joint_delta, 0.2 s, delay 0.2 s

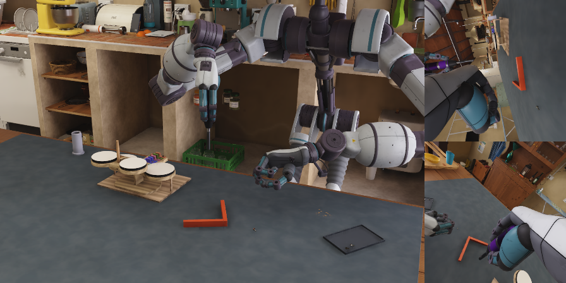R joints 84 41 -35 116 56 -96 30, 720 -169 1069, -1 1 -100, 94 34 0, 25, tips 22 36 153, 33 80 154, 9 82 154. L joints 74 48 -66 115 16 -20 -23, 761 33 886, 91 -13 -40, 7 99 -15, 0, tips 24 -51 132, 28 -65 135, 9 -54 84. Torso joints 418. Base. Camera 2017 473 1547, -84 -41 -37, -44 90 0

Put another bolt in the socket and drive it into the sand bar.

R553401443444442481531485t502527491i499490497m500484493 L352376631487280468503501t500499500i500501500m500500501 B500500500
